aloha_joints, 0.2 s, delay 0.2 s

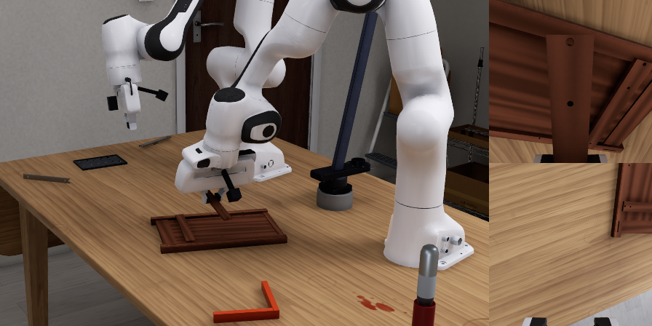R joints 22 -14 -18 151 11 43 15, 470 -298 228, -3 21 -98, 31 93 19, 34. L joints 54 14 -7 142 43 16 -87, 408 11 106, 1 -25 -97, 100 -7 3, 20. Camera 1359 1529 774, -54 -78 -31, -83 56 2
[0.951, 0.243, -0.117, 2.487, 0.745, 0.285, -1.515, 0.25, 0.392, -0.244, -0.308, 2.632, 0.196, 0.758, 0.258, 0.43]

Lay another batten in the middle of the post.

[1.100, 0.296, -0.255, 2.473, 0.355, 0.348, -1.332, 0.00, 0.342, -0.245, -0.275, 2.651, -0.069, 0.730, 0.156, 0.43]
